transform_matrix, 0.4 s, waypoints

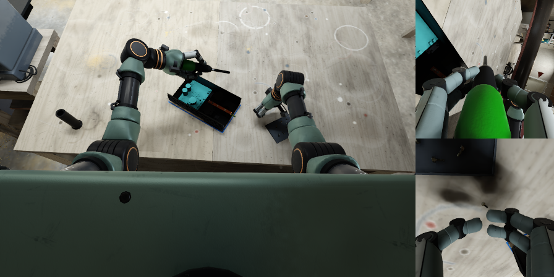R 548 -240 35, 6 12 -99, -54 84 7, 5, tips 0 -12 129, 12 10 130, -12 10 131. L 618 36 237, 29 -78 -55, 25 -49 84, 20, tips 0 20 145, 12 -16 146, -12 -17 146. Base. Camera 111 0 830, 36 0 -93, 1 -100 0
right matrix: -0.840 -0.539 0.057 0.548 -0.530 0.839 0.124 -0.240 -0.115 0.074 -0.991 0.035; gripper: 0.005; thumb: 0.000 -0.012 0.129; index: 0.012 0.010 0.130; middle: -0.012 0.010 0.131
left matrix: 0.922 0.252 0.294 0.618 0.383 -0.487 -0.785 0.036 -0.055 0.836 -0.546 0.237; gripper: 0.020; thumb: 0.000 0.020 0.145; index: 0.012 -0.016 0.146; middle: -0.012 -0.017 0.146
base: 0.000 0.000 0.000

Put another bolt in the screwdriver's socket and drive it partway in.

right matrix: -0.840 -0.539 0.058 0.546 -0.530 0.839 0.124 -0.235 -0.115 0.073 -0.991 0.004; index: 0.012 0.011 0.130; middle: -0.012 0.010 0.130
left gripper: 0.005; thumb: 0.000 -0.011 0.130; index: 0.012 0.010 0.134; middle: -0.012 0.011 0.131
